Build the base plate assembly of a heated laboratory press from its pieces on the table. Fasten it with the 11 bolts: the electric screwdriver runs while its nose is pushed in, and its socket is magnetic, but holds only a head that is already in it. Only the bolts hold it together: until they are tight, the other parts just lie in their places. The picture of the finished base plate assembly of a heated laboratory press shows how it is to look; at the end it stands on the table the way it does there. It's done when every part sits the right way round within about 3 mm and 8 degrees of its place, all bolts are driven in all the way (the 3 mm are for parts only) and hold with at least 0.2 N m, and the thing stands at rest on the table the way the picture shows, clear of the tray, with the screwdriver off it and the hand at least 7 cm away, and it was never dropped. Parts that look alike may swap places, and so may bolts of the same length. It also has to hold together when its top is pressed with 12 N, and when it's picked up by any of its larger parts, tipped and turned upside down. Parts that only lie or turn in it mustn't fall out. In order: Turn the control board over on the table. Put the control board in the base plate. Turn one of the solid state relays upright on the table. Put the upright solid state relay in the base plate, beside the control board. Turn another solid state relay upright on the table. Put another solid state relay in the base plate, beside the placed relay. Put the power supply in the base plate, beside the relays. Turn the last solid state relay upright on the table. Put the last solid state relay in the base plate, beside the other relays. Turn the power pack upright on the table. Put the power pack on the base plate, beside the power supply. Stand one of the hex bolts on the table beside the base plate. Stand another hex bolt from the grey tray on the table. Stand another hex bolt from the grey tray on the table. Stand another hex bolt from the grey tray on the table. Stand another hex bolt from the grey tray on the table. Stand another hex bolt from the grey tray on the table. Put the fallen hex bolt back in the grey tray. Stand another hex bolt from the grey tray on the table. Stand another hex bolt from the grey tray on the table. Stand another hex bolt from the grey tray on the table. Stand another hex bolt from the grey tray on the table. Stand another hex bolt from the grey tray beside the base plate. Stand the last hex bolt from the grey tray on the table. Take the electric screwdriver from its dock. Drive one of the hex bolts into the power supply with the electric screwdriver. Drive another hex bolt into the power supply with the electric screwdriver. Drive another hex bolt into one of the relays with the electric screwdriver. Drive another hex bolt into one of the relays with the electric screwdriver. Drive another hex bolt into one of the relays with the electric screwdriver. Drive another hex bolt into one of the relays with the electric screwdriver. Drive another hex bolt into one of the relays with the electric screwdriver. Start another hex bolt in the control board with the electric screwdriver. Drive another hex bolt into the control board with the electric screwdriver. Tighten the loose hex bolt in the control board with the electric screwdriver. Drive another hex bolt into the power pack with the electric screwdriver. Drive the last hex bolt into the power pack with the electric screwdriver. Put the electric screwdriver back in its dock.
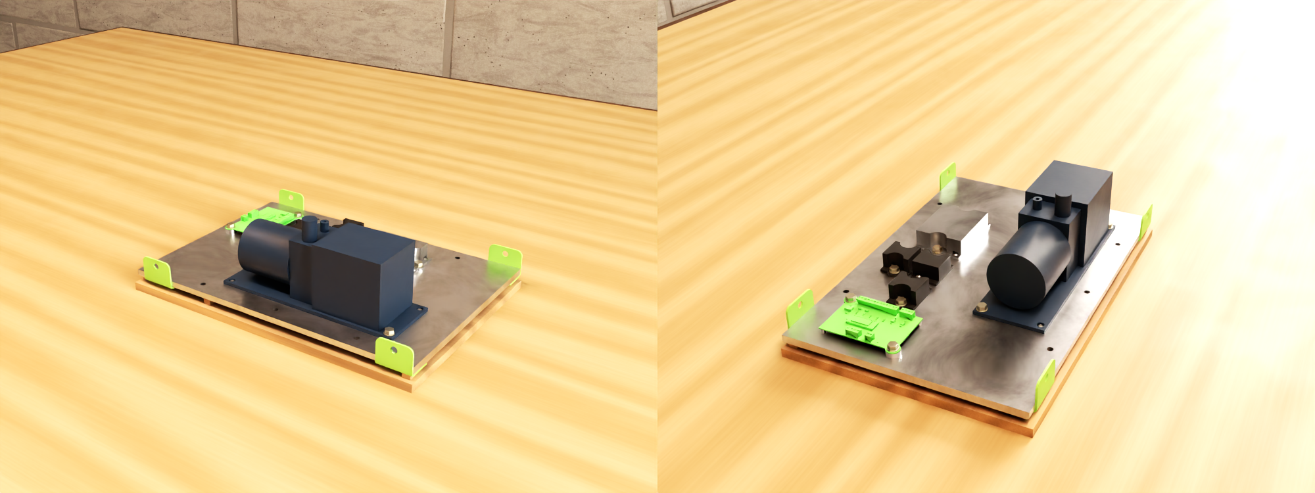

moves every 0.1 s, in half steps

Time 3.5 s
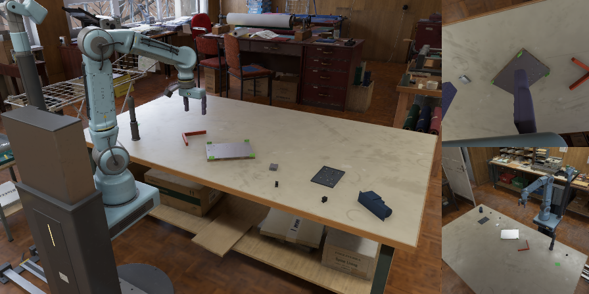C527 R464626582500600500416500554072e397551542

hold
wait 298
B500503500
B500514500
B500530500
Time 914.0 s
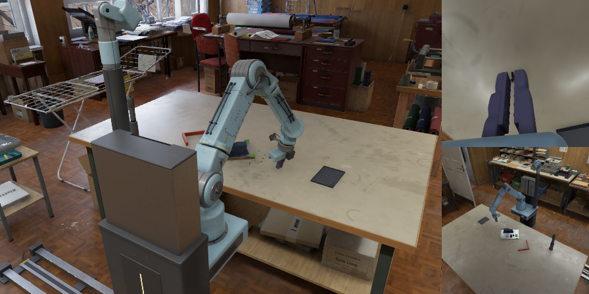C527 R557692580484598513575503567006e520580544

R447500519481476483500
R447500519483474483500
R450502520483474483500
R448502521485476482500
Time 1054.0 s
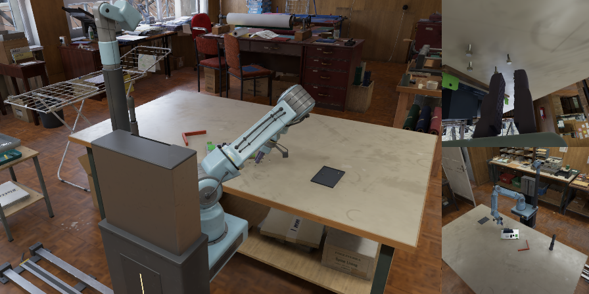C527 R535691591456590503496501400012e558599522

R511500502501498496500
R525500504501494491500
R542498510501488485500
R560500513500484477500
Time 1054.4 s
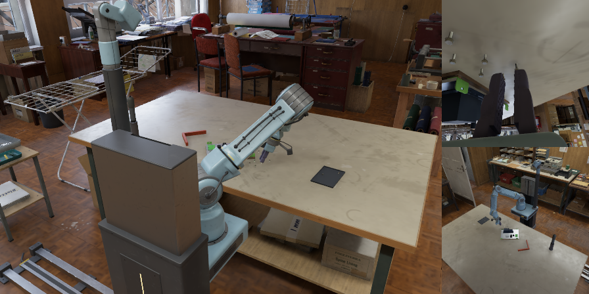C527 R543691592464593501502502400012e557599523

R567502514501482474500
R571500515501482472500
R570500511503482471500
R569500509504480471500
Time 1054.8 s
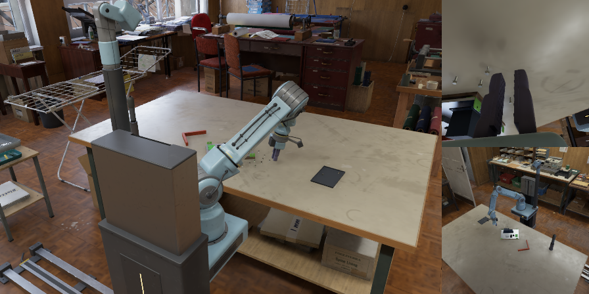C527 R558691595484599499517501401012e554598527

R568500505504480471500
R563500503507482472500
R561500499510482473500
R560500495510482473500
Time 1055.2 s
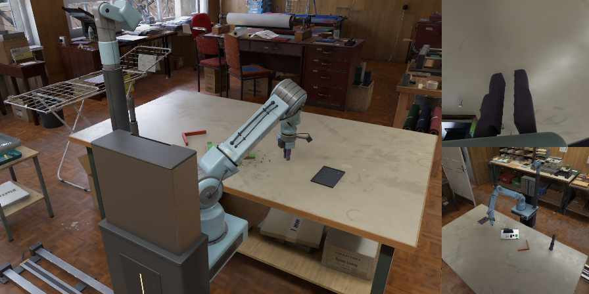C527 R572691595505600503531501405012e553596528

R556500491510480473500
R553500487510480473500
R551500482511482473500
R546500479512482474500
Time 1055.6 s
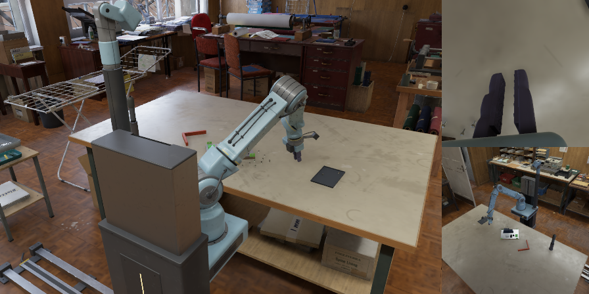C527 R584691592524596513545501411012e551592525

R544500474512482474500e496480476
R542500470514482474500
R537498468515482476500
R533498467514482480500
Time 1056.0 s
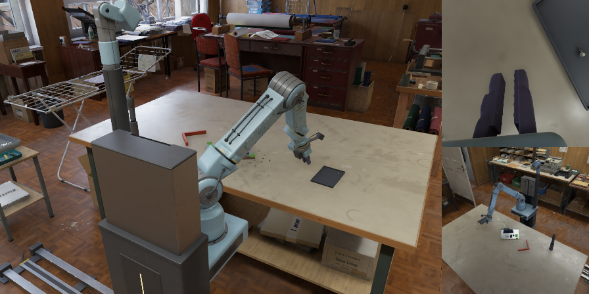C527 R593691585539588527557500418012e549588521

R525498468513484483500e493484486
R516500473510488488500
R515502476507490489500
R517502475509490488500
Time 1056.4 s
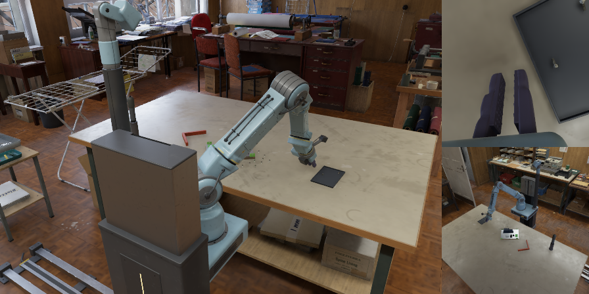C527 R596691579544582537564500423012e550586515

R516500473512488487500
R518500468514486485500e556538401
R520500461515484484500
R521502457517484483500e555558380
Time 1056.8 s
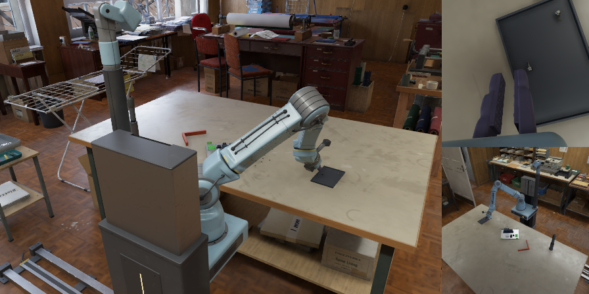C527 R600691572548572550572500431012e561593495

R516502462516486486500e550566384
R513502472513490489500e536562406
R507502485508492493500
R504502494503496497500e508522474
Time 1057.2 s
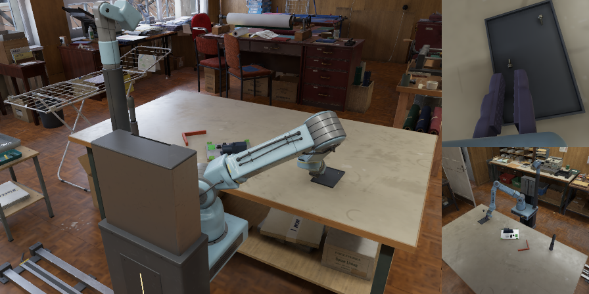C527 R603692566549564559577500436012e569604476

hold
R500500500
hold
hold
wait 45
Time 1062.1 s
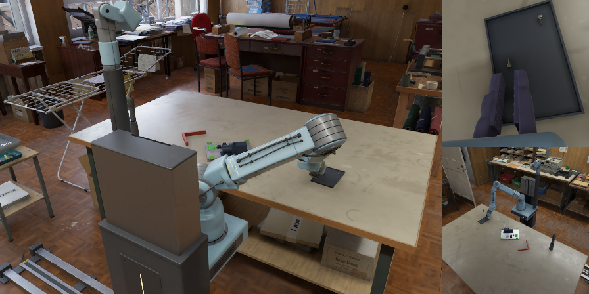C527 R603692566549564559577500436012e569606475

R501502504
R505506509e510518499
R510512516500498500500e518532496
R512516517500496500500e518538498
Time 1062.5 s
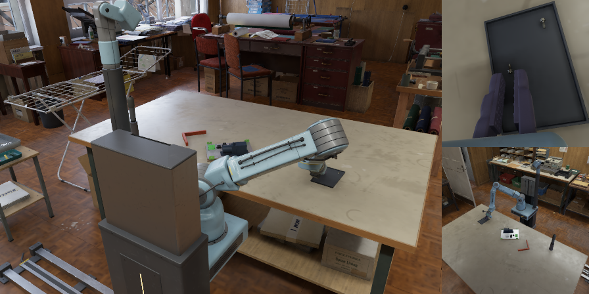C527 R604693569548564559577500437012e571609475

R509516518
R506514511e510528499
R504510505
R503506501e507520491
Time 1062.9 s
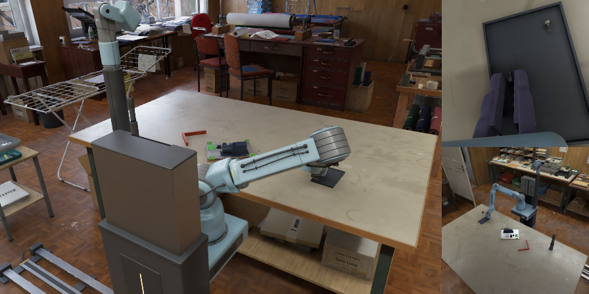C527 R605696571548565559578500437012e574615475

hold
hold
hold
hold
hold
hold
hold
R500502500
hold
R500500500
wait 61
R500500500500500500488
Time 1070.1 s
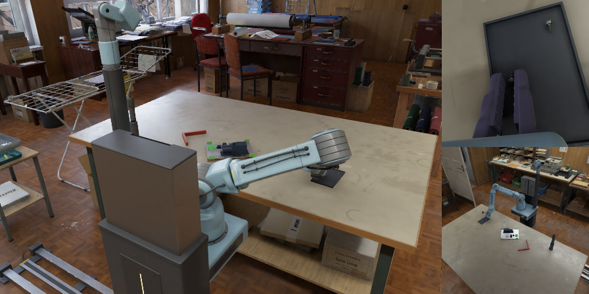C527 R605696571548564560578500437012e574617474

hold
hold
hold
hold
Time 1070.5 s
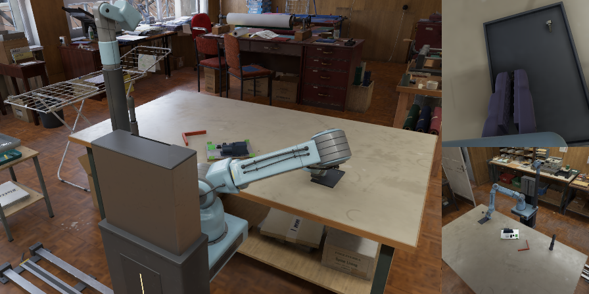C527 R605696571548564560578500437006e574617474

hold
hold
R500496500
R501488502
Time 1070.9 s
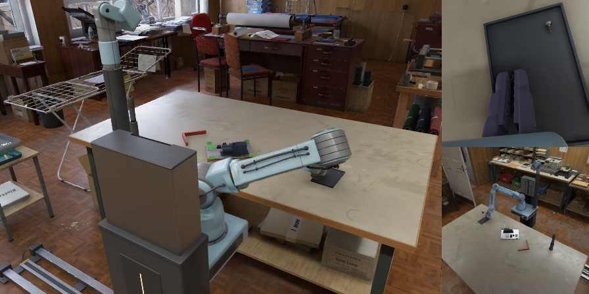C527 R605696571548564560578500437006e574616474

R498476507498506501500
R495466515497514503500
R489464523496522506500
R486468531494528506500
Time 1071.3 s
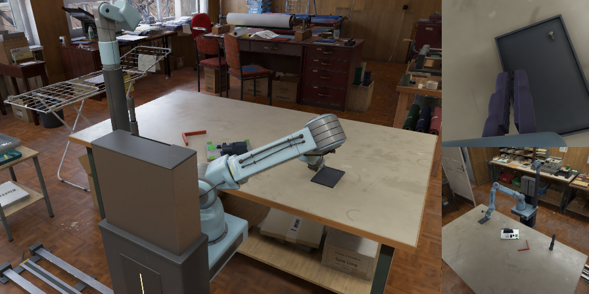C527 R604689575553567552569501428006e571608480

R483476536492534507500
R483482536493536509500
R479484537494534508500e481480573
R481486535494534508500
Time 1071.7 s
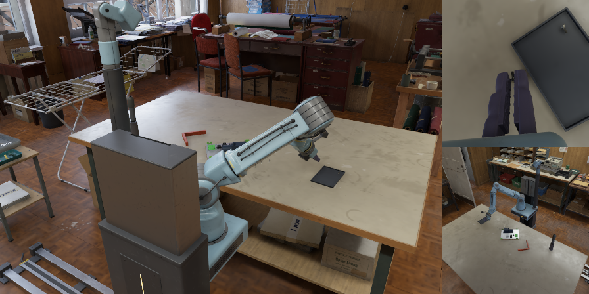C527 R600685582559573534549501413006e566601497

R481490535495534510500
R477490538495534510500
R479490535497534510500
R478492533498536511500e485506559
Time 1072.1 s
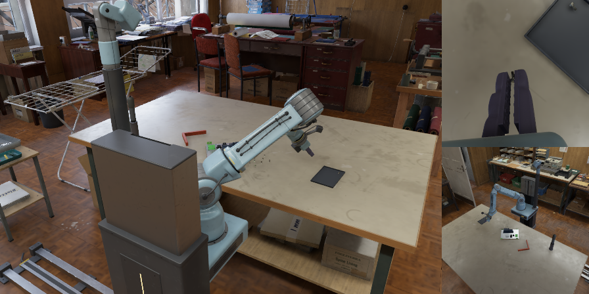C527 R595683590560578516524501403006e562599512

R478494533498536511500
R477494536498534511500
R475494537500534511500
R476496534500534511500e487518552
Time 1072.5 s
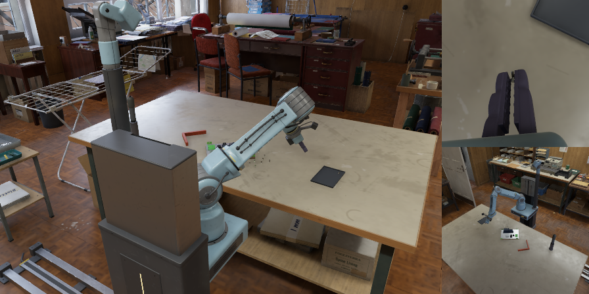C527 R590681598555584500497501400006e559601524

R476496534501534510500
R476496534501534510500
R474496533501534510500
R472498534504534511500
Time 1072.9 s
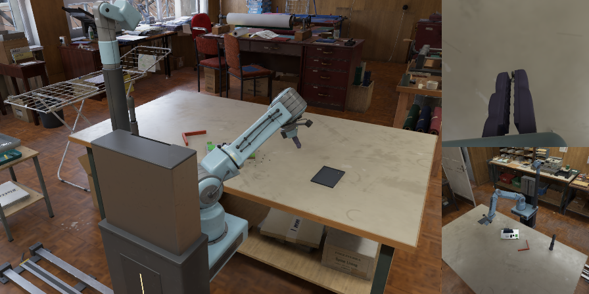C527 R584681605546588488471501404006e555606535

R474498533503534509500
R474498533503534509500e484526540
R472500534506534511500
R473498531507534508500
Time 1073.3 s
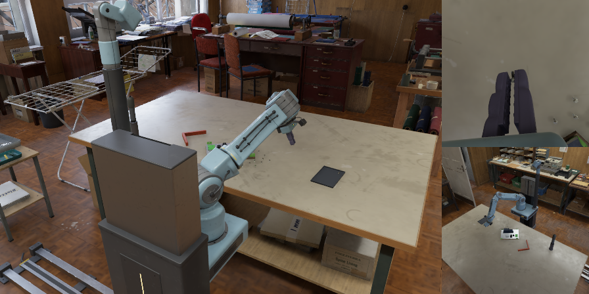C527 R579680612535592481447502415006e552611544

R471498532507534508500
R471498532507534508500
R470500530507534508500
R470500530507534508500
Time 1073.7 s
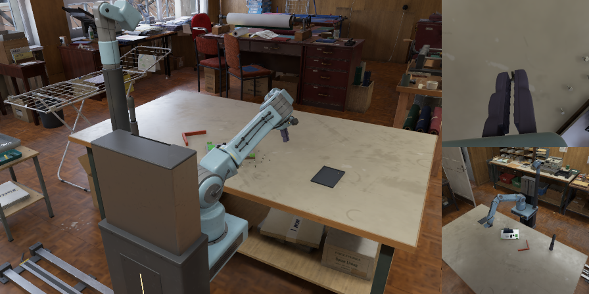C527 R572680619524595478427502432006e547615551

R472500529509534507500
R472500527509534507500
R470500528508534506500e492522518
R468498529510534505500
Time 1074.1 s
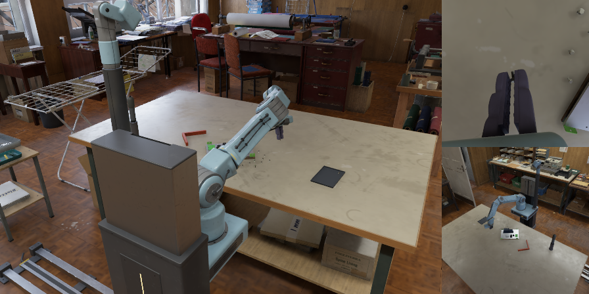C527 R565680626513597480412502453006e545619556

R468500529510534505500
R470500528510534505500
R467500527510534503500
R469500526511534502500
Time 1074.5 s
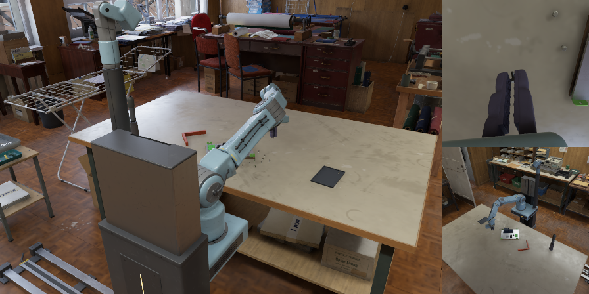C527 R558680632506599485402503478006e542621559

R469502526511534502500
R468504524511534500500
R466502523511534500500
R464502524513534500500e500506500
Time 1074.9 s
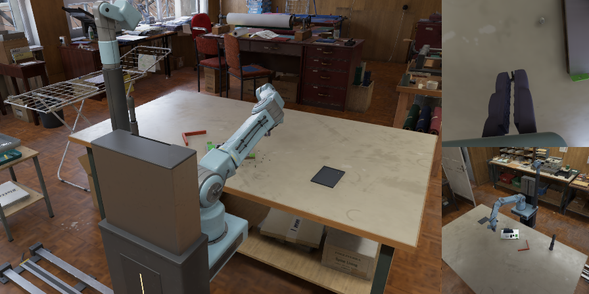C527 R551680637502600492400503504006e541622560

R466502523512534498500
R466502523510536499500
R466500523510534499500
R467504520511534496500
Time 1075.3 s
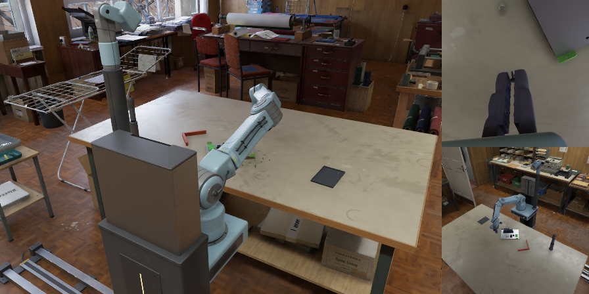C527 R544681642503600499405503530006e540623561

R468504518511534496500
R466502518511536496500e496500506
R464504519509534495500
R466506518508534493500
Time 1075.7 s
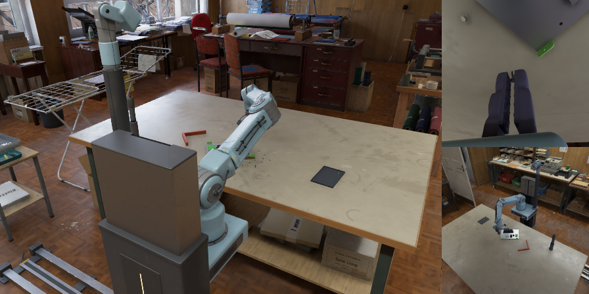C527 R536682646508600505416504555006e539622562

R466504518508534493500
R465504515508534493500
R465504515508534493500
R465504515507534491500e478502516
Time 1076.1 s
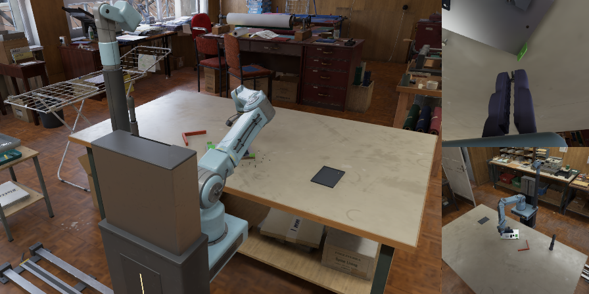C527 R529682650516598508434504575006e534621565

R465506515507534491500
R464508513506536492500
R464508513505536490500
R464506513505534490500
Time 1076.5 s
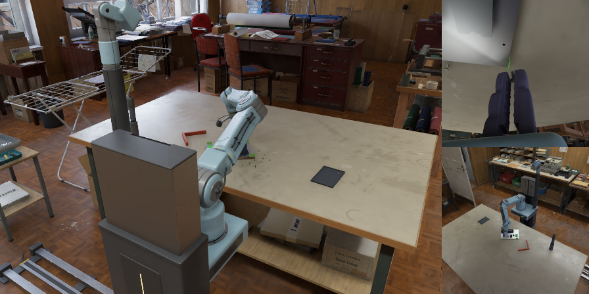C527 R521684653525597507456505590006e527622570

R464508511505534490500
R465508510504534488500
R461512510502534489500
R461512510500534489500
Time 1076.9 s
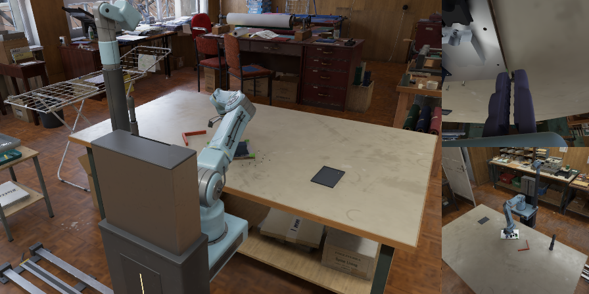C527 R513686655534594502481505598006e516623575

R463514509500534489500
R463518509500534489500
R465524508500532489500
R465530508500530489500
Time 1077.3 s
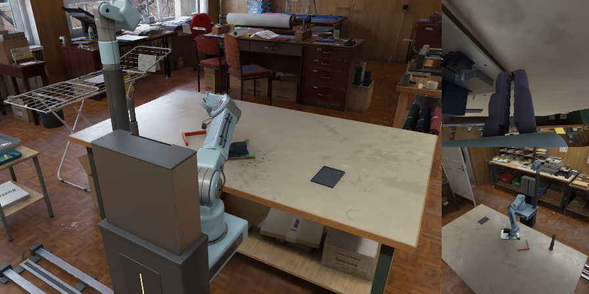C527 R506690657540591493504505600006e503629581

R474530505499524492500
R484526502498514494500
R494514500499506498500
hold
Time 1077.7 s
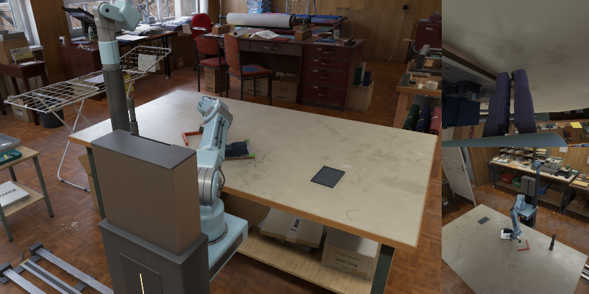C527 R502695657543589488517506598006e494636584

hold
R500500500500500500500
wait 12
R500502500
R500502500502500499500
R500504500504500499500e512502498
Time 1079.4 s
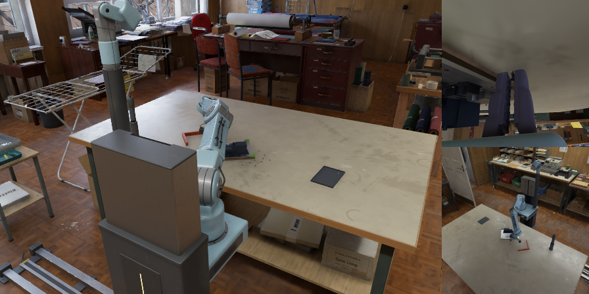C527 R502695657543589489517504598006e495636584

R500504500504502501500
R500508500504502501500
R500506500
R500506500502500499500
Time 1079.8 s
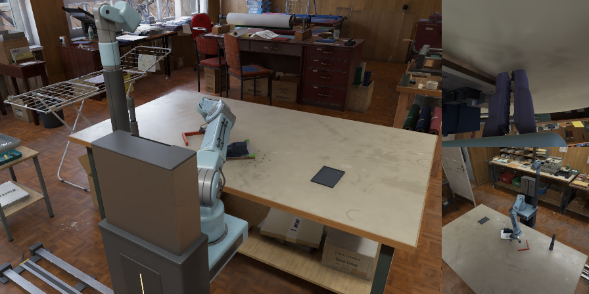C527 R502697657543590490518502598006e497636584

R500506500
R500504500
R500500500
hold
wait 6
